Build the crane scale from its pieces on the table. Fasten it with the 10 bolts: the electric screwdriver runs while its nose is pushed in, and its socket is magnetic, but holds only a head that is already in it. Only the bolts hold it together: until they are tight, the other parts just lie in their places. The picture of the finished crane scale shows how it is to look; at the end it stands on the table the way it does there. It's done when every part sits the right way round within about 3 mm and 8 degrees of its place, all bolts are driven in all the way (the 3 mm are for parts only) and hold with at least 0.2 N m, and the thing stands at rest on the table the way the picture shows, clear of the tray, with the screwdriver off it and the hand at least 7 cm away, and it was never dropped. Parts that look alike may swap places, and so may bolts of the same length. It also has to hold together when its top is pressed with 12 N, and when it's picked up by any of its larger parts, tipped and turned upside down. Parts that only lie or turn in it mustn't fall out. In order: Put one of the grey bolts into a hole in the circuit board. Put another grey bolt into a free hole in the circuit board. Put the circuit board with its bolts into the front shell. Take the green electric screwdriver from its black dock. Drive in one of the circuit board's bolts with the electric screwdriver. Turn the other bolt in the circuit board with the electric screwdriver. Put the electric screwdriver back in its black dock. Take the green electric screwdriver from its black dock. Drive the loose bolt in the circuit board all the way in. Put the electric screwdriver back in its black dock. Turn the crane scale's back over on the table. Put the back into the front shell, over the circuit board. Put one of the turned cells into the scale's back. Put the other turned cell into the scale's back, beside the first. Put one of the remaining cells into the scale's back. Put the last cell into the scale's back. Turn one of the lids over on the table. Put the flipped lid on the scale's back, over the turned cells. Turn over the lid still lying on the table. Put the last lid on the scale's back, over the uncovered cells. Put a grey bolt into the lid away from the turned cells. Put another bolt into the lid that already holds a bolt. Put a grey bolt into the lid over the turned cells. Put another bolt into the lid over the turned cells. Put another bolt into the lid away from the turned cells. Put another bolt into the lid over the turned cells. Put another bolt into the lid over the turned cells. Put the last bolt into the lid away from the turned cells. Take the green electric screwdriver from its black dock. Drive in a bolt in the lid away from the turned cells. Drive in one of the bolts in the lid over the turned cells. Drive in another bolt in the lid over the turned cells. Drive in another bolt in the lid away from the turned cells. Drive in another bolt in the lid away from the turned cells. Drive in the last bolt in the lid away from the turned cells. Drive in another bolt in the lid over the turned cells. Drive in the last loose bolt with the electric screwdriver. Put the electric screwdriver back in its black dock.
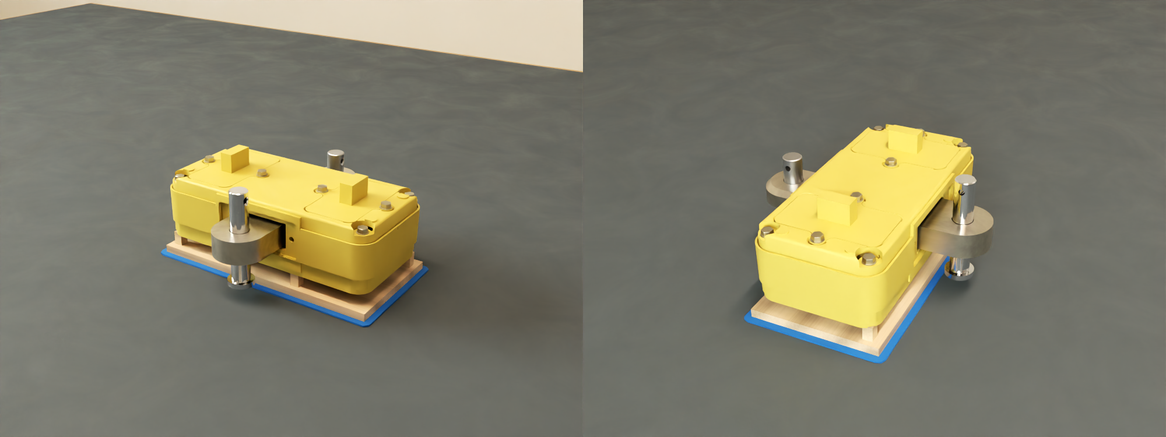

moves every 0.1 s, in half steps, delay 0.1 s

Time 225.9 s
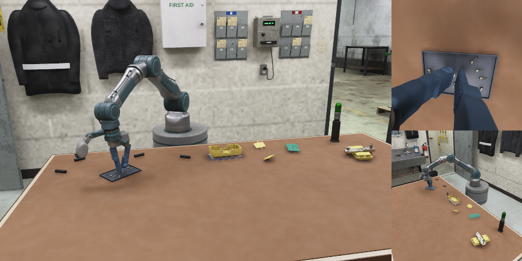C516 R418633560509599506417511445008e440532640

R512488497497486476508
R518490497496476454500
R520486499491470437500
R520486501482466429500
R516486501470466426500
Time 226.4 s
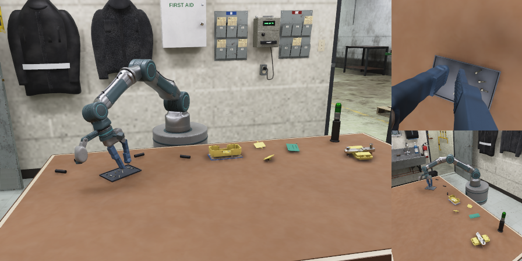C516 R422629559541591505437532430016e434537639

R512488503458470428500
R508490502447474431500
R506494500439482437500
R502498500439488443500
R500500500446492453500
